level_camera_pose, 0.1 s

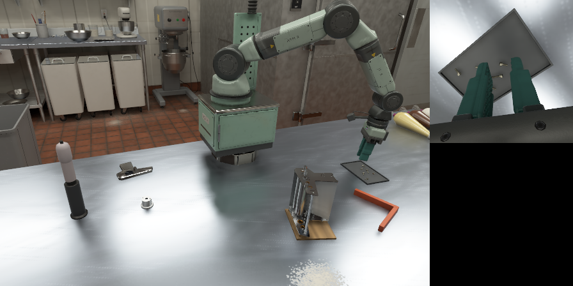R 564 515 956, -14 99 0, 21 3 98, 24. Camera 579, 1 44 90, 100 -1 0
R641629489486599500521503598024

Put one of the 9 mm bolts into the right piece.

R642630491490600501536503593024
